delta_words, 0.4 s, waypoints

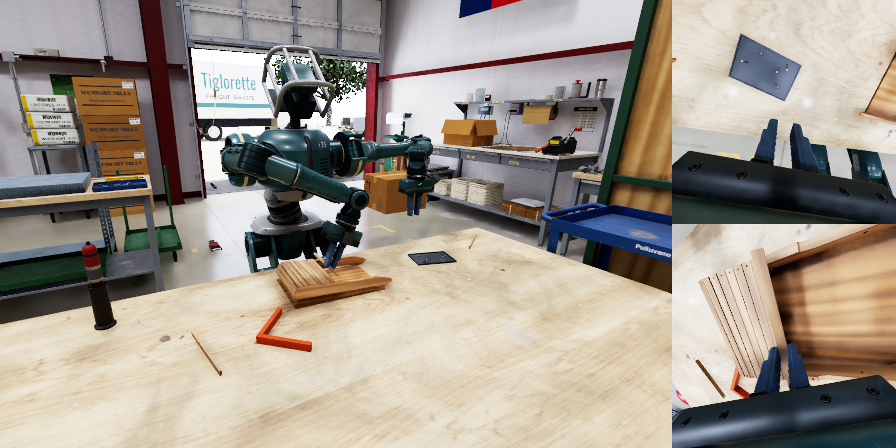R -15 429 968, -36 92 -16, 84 39 38, 11. L 281 340 1228, -1 100 0, -91 -1 -41, 18. Base. Camera 512, 0 30 95, 100 -1 0

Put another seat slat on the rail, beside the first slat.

R down 3 tipaway 0 close 2 B500500500
